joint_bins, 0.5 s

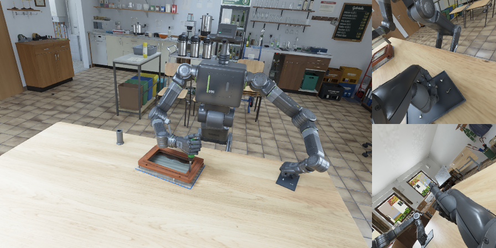R joints 30 25 -35 84 134 -47 -9, 470 -7 227, -37 93 7, 92 35 18, 0, tips 66 95 80, 22 43 73, 6 38 69, -11 36 68, -27 38 71. L joints 33 59 -43 65 98 -101 -116, 310 452 3, -21 5 -98, 44 90 -5, 0, tips 18 -40 105, 19 -53 107, 6 -43 65, -10 -41 58, -21 -41 53. Torso joints 310. Base. Camera 1392 79 779, -87 -17 -45, -23 97 7

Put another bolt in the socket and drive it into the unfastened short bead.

128 128 128 128 128 128 128 0 128 128 128 128 128 128 128 128 128 128 128 128 128 128 128 128 135 132 139 133 124 136 0 128 128 128 128 128 128 128 127 127 127 127 127 128 128 127 128 128 128 128
